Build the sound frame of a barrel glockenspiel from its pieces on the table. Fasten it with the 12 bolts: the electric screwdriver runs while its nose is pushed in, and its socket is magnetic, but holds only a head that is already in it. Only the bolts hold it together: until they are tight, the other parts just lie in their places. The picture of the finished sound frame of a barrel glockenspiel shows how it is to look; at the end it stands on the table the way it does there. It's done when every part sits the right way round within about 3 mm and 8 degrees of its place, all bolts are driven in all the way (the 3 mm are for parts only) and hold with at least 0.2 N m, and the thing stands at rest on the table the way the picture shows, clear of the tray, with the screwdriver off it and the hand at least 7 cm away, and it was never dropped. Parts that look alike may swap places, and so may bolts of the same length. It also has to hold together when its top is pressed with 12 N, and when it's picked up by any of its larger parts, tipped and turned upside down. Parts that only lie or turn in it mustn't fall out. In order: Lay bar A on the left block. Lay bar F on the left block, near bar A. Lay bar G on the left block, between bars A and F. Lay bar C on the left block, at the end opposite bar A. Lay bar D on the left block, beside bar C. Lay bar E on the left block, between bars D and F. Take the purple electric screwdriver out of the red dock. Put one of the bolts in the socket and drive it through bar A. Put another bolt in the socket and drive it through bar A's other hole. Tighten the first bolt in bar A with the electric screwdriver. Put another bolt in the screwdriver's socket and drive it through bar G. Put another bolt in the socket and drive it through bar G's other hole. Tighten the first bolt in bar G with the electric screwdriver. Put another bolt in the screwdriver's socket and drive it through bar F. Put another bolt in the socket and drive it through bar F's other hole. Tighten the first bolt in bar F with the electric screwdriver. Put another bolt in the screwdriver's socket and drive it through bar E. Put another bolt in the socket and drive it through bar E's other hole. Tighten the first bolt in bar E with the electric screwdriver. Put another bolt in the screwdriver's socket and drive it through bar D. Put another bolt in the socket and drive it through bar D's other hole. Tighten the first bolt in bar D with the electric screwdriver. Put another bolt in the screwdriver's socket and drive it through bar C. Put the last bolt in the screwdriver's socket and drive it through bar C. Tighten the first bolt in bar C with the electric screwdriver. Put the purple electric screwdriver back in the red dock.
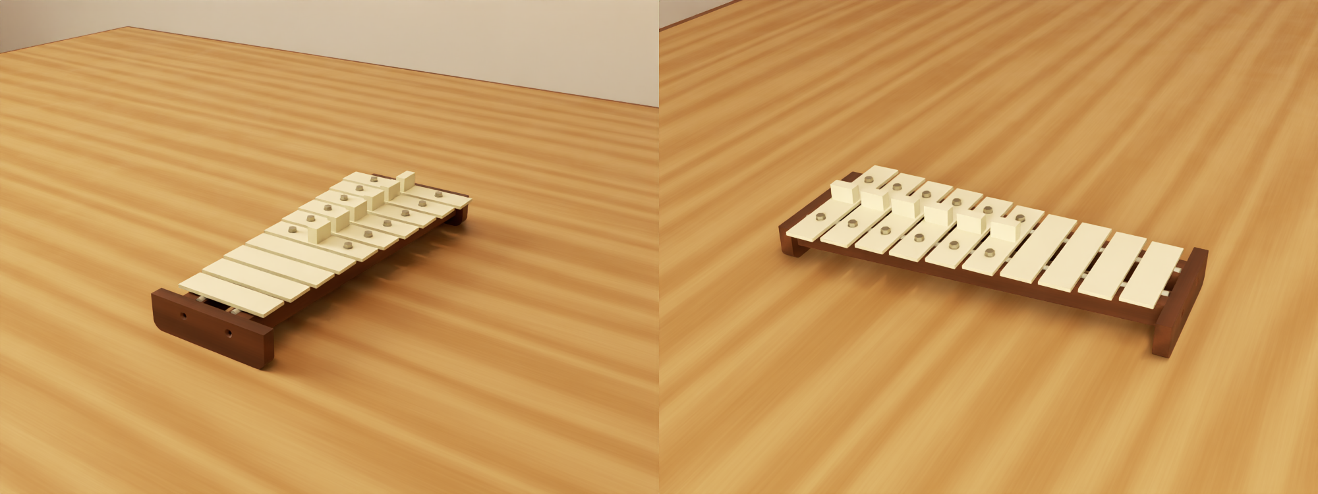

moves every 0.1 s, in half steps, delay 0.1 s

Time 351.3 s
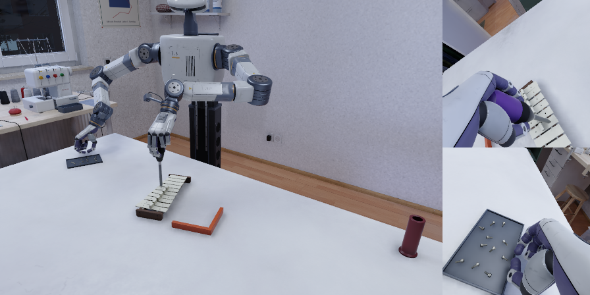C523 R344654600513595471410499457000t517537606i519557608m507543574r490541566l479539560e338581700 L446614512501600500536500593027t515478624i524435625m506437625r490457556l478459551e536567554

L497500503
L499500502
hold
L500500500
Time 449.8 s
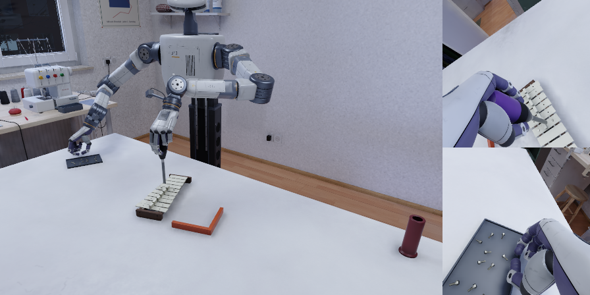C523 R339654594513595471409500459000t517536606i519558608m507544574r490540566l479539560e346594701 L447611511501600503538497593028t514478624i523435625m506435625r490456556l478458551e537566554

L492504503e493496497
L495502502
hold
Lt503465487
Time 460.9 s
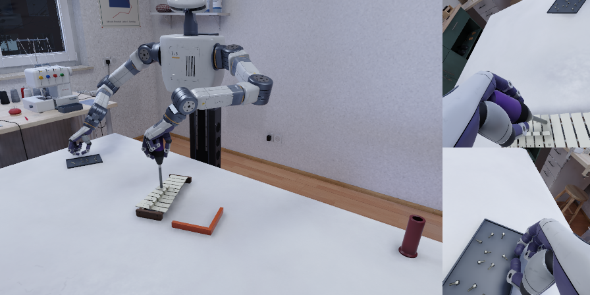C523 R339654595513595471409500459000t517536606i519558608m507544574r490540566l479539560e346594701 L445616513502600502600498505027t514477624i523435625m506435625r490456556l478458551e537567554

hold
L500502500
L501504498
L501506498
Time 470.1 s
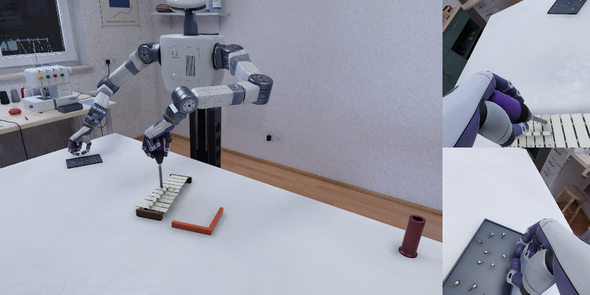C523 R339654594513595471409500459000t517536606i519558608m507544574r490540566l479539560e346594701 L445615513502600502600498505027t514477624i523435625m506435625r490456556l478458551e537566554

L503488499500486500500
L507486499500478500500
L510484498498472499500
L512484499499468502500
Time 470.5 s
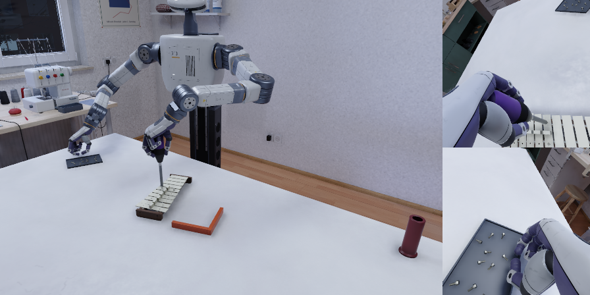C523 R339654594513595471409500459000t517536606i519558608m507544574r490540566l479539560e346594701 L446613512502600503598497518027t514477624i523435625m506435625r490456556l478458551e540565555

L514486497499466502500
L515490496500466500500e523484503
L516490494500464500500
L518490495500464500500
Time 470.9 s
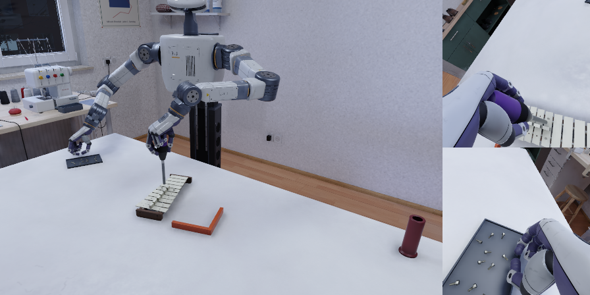C523 R339654594513595471409500459000t517536606i519558608m507544574r490540566l479539560e346594701 L449611511501600503591498542027t514477624i523435625m506435625r490456556l478458551e545562556

L518492495500464500500
L516494494500466500500
L516496494500466500500
L516498494498464499500
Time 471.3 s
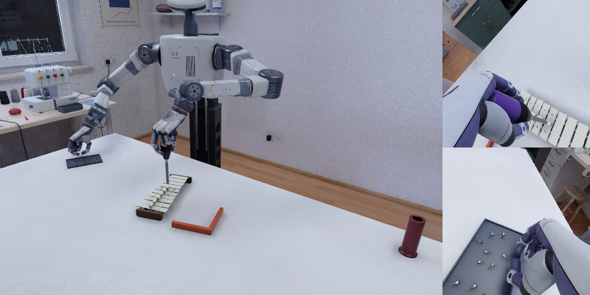C523 R339654594513595471409500459000t517536606i519558608m507544574r490540566l479539560e346594701 L453610510500600503576498564027t514477624i523435625m506435625r490456556l478458551e548562557

L515500496498464499500
L517502496500464500500
L515502496500466500500
L510502498500470500500
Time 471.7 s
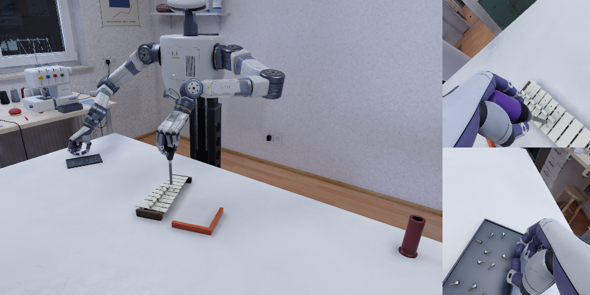C523 R339654594513595471409500459000t517536606i519558608m507544574r490540566l479539560e346594701 L456611509499600502556499583027t514477624i523435625m506435625r490456556l478458551e549562557

L507500499500476500500
L505500498500482500500
L503500499500486500500e495494498
L500500500501490498500
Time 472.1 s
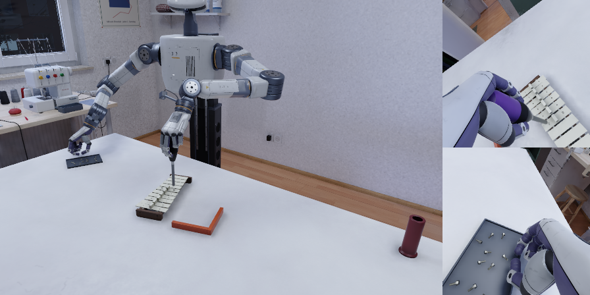C523 R339654594513595471409500459000t517536606i519558608m507544574r490540566l479539560e346594701 L458612508498600502542499591027t514477624i523435625m506435625r490456556l478458551e548563557

L500498500501494498500
L502500501500496500500
hold
hold
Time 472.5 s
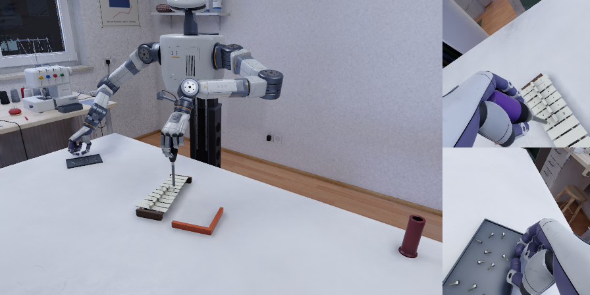C523 R339654594513595471409500459000t517536606i519558608m507544574r490540566l479539560e346594701 L458612508499600502537498593027t514477624i523435625m506435625r490456556l478458551e547563557

hold
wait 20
L499500502
L498504504
L498508504
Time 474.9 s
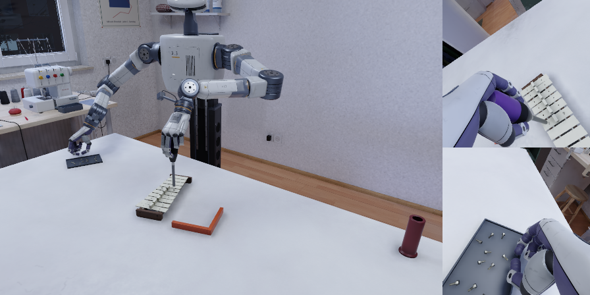C523 R339654594513595471409500459000t517536606i519558608m507544574r490540566l479539560e346594701 L458612508499600502538498593027t514477624i523435625m506435625r490456556l478458551e547563557

L498508504
L499508502m500514494
L499508502
L502508501
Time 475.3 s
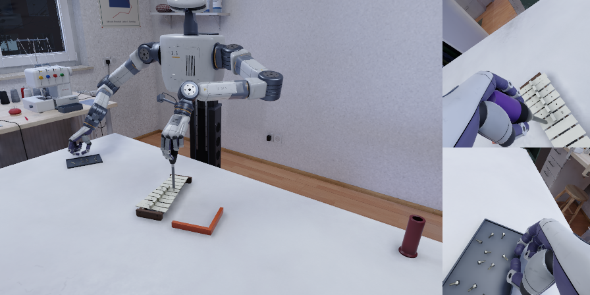C523 R339654594513595471409500459000t517536606i519558608m507544574r490540566l479539560e346594701 L458615509499600502538498593027t514477624i523435625m506435625r490456556l478458551e547564557

L500506500
L500502500
hold
hold
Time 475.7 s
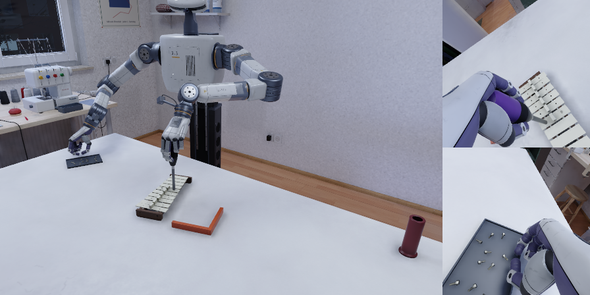C523 R339654594513595471409500459000t517536606i519558608m507544574r490540566l479539560e346594701 L458616509499600502538498593027t514477624i523435625m506435625r490456556l478458551e547564557

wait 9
Lt503465487
hold
L500498500500508500500
L500498500500516500500
L499498502500524500500
L499498502499530502500
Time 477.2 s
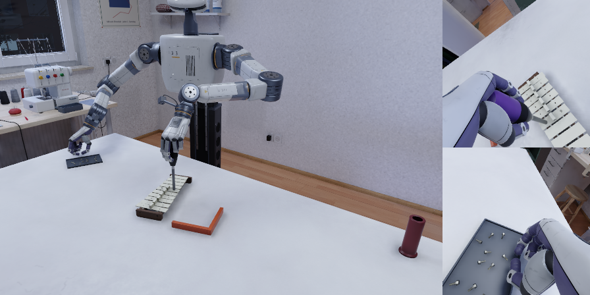C523 R339654594513595471409500459000t517536606i519558608m507544574r490540566l479539560e346594701 L458616509499600502545498589027t514477624i523435625m506435625r490456556l478458551e548564557

L499498502499534502500
L499498502502536501500
L498498499502536501500
L500500500500536500500
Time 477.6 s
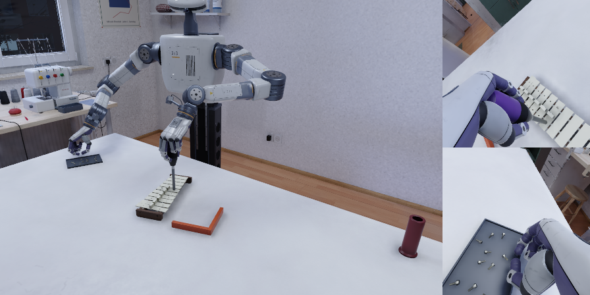C523 R339654594513595471409500459000t517536606i519558608m507544574r490540566l479539560e346594701 L458616509500600502566498575027t514477624i523435625m506435625r490456556l478458551e551563558

L499500502500538500500
L499496502501538503500e501492498
L499496502501536503500
L499496502499536502500t504465487
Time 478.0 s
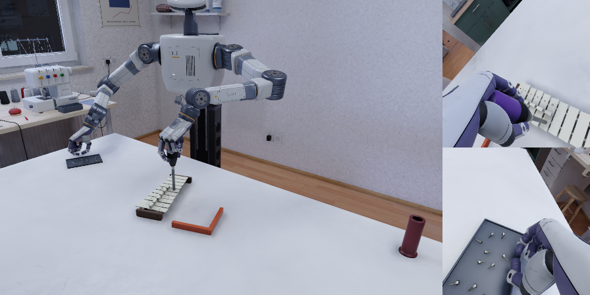C523 R339654594513595471409500459000t517536606i519558608m507544574r490540566l479539560e346594701 L458616509500600503584499554027t514477624i523435625m506435625r490456556l478458551e551562558

L497496501500538500500
L497496501502538501500
L499496502502536501500
L499496502500532500500
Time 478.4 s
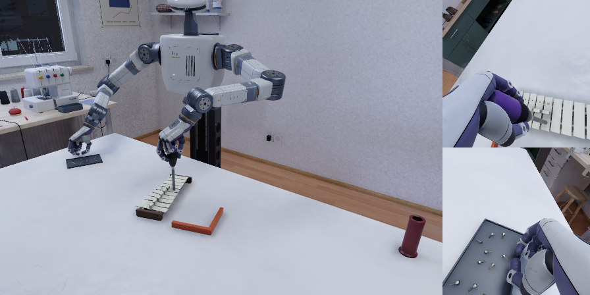C523 R339654594513595471409500459000t517536606i519558608m507544574r490540566l479539560e346594701 L457616509501600503596499529027t515477624i523435625m506435625r490456556l478458551e549564557

L498496504500528500500
L501496503500524500500
L501496503502518501500
L499498502502512501500
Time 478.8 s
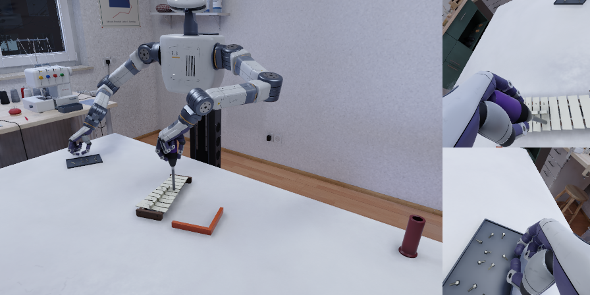C523 R339654594513595471409500459000t517536606i519558608m507544574r490540566l479539560e346594701 L457616509501600502600498509027t515477624i523435625m506435625r490456556l478458551e546565557

hold
hold
hold
hold
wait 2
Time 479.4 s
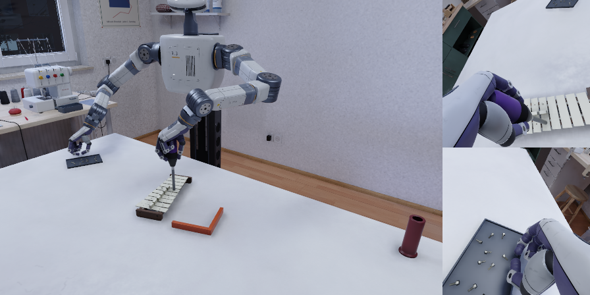C523 R339654594513595471409500459000t517536606i519558608m507544574r490540566l479539560e346594701 L457616509501600502600498506027t515477624i523435625m506435625r490456556l478458551e545565556

hold
hold
hold
hold
Lt503465487
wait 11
L500498500
L501500498
L501502498
L501506498m500514495
L501508498
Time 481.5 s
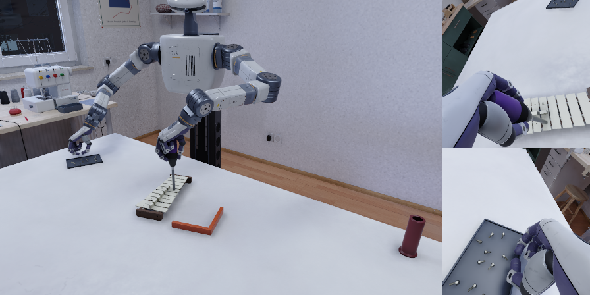C523 R339654595513595471409500459000t517536606i519558608m507544574r490540566l479539560e346594701 L457617509501600502600499506027t515477624i523435625m506435625r490456556l478458551e545565556

L501508498
L501508498
L500510500
hold
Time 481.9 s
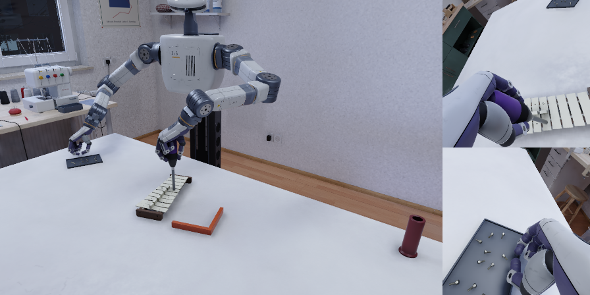C523 R339654595513595471409500459000t517536606i519558608m507544574r490540566l479539560e346594701 L457617509501600503600499506027t515477624i523435625m506435625r490456556l478458551e545566556

L502508501
L502508501500502500500t498464486m500512495
Lm500511495
L501508503t498465486i498516495
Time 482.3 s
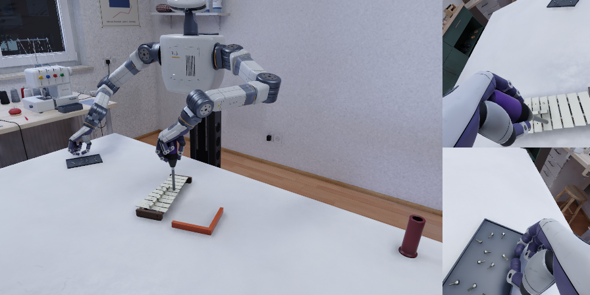C523 R339654595513595471409500459000t517536606i519558608m507544574r490540566l479539560e346594701 L457617509501600502600499506027t516477624i523435625m506435626r490456556l478458551e545566556

hold
hold
Lm500513495
hold
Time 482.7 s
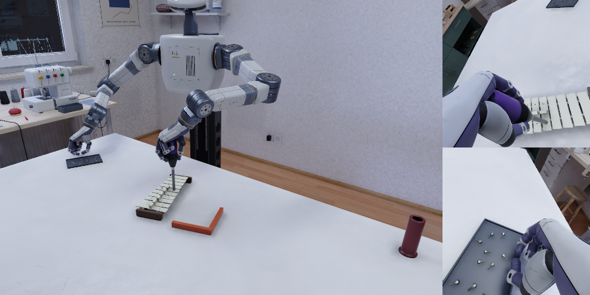C523 R339654595513595471409500459000t517536606i519558608m507544574r490540566l479539560e346594701 L457617509501600502600499506027t515478624i523435625m506435625r490456556l478458551e545566556

hold
hold
Li498515495
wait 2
L502504501500496500500
L502502501500492500500e508492501
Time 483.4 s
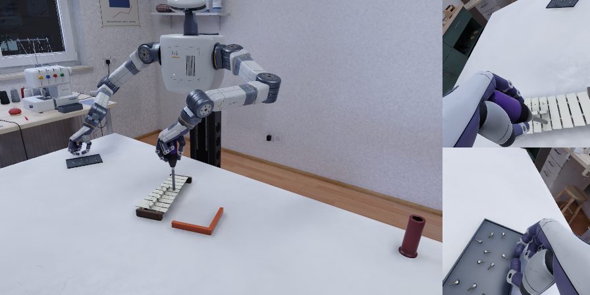C523 R339654595513595471409500459000t517536606i519558608m507544574r490540566l479539560e346594701 L457617509501600502600499506027t515478624i524435625m507435625r490456556l478458551e545566556

L502500501500490500500
L502500501
L500500500502506501500
L500498500502512501500
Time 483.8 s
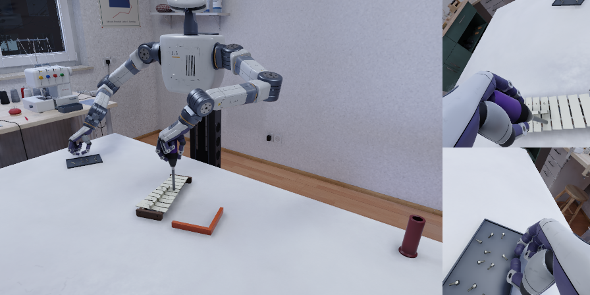C523 R339654595513595471409500459000t517536606i519558608m507544574r490540566l479539560e346594701 L458616509501600502599499510027t514477624i524435625m507435626r490456556l478458551e546565557

L500498500500502500500
L500498500500490500500
L502498501500502500500
L502496501500514500500m499514494
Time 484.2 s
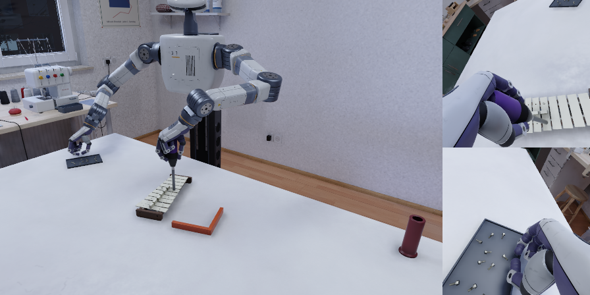C523 R339654594513595471409500459000t517536606i519558608m507544574r490540566l479539560e346594701 L458616509501600502600499510027t514477624i524435625m507435626r490456556l478458551e546565557

L500496500501502498500
L500496500501488498500
L502494501500498500500
L502494501500512500500
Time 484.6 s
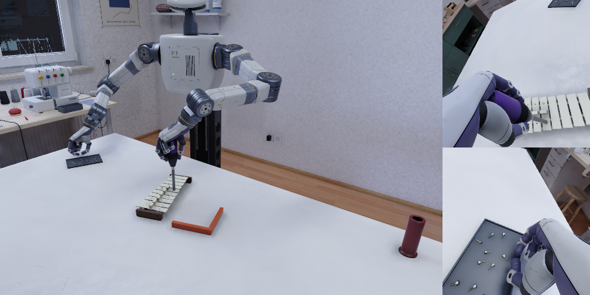C523 R339654594513595471409500459000t517536606i519558608m507544574r490540566l479539560e346594701 L458616509501600503600499509027t514477624i524435625m506435626r490456556l478458551e546565557

L498494499500504500500
L497492501498490499500
L499490502498494499500
L501490503500506500500
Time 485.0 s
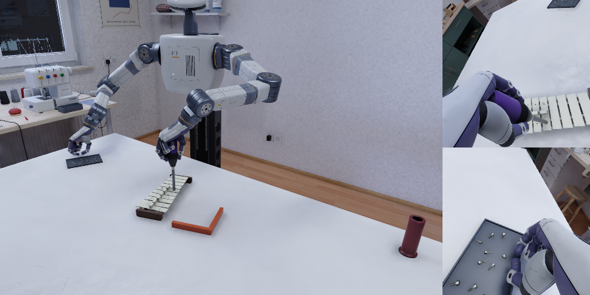C523 R339654594513595471409500459000t517536606i519558608m507544574r490540566l479539560e346594701 L458616509501600502600499509027t514477624i524435625m506435626r490456556l478458551e546565557

hold
hold
hold
L500498500
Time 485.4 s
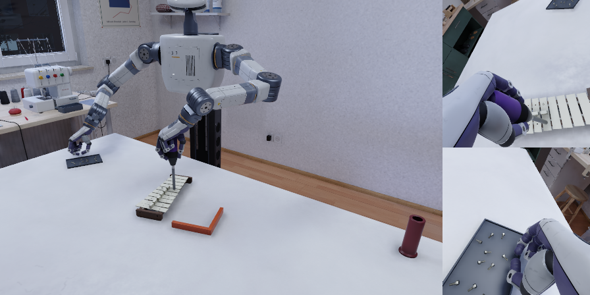C523 R339654594513595471409500459000t517536606i519558608m507544574r490540566l479539560e346594701 L458615509501600502600499505027t514477624i524435625m506435626r490456556l478458551e545565556

hold
Lt502465486
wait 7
Lt503465487
hold
